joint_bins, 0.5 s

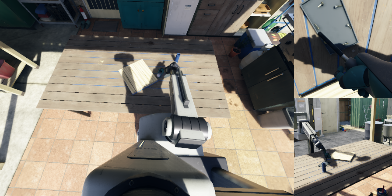R joints 4 68 49 39 -58 109, 629 92 60, 57 77 -31, -29 -16 -94, 0, tips 36 64 102, 19 32 73, 5 29 74, -8 26 69, -19 27 70. Torso joints 690. Base. Camera 10 173 884, 36 1 -93, 3 -100 0

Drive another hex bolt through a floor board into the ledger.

120 123 135 128 155 160 0 128 128 128 128 128 128 128 128 128 128 128 128 128 128 128 128 128 128 128
